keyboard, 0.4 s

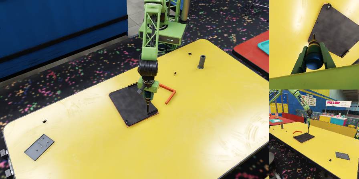R 49 1040 888, 0 100 0, -93 0 37, 36. Base. Camera 1971, -2 73 68, 100 3 0

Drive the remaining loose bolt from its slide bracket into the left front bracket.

> d1 f11 s1 x10
